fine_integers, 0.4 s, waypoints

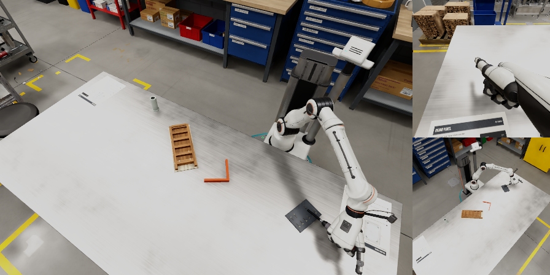R 637 469 781, 0 52 -85, 91 -35 -22, 0, tips 92 135 113, 31 54 89, 8 50 80, -17 52 71, -40 57 89. Base. Camera 1151 50 1847, -54 -32 -78, -51 86 0
63730,46894,78141,-22268,-14361,-4057,0,9200,13549,11317,3132,5387,8885,789,5039,7973,-1672,5151,7098,-3973,5721,8949,0,0,0

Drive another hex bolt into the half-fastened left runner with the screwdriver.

63515,46583,78087,-22334,-14398,-4005,0,9102,13630,11288,3150,5756,8483,764,5476,7904,-1682,5239,6929,-4024,5925,8894,10,87,0
